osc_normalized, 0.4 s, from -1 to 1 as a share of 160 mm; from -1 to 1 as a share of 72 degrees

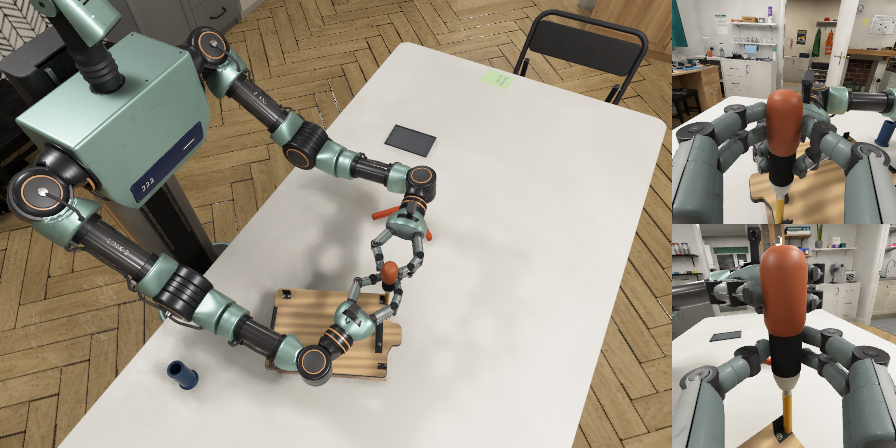R 669 32 206, 19 98 3, 98 -19 0, 22, tips 0 -19 144, 12 21 146, -12 20 146. L 671 44 255, 15 -99 -1, -99 -15 0, 27, tips 0 22 145, 12 -22 145, -12 -22 145. Base. Camera 831 -374 1088, -32 46 -83, 86 51 -5

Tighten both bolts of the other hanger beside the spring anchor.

[0.009, 0.001, 0.006, 0.000, 0.001, 0.043, 0.63, 0.000, -0.193, 0.094, 0.000, 0.179, 0.075, 0.000, 0.177, 0.071, -0.002, -0.001, 0.004, 0.001, 0.002, 0.044, 0.81, 0.000, 0.000, 0.000, 0.000, 0.000, 0.000, 0.000, 0.000, 0.000, 0.000, 0.000, 0.000]
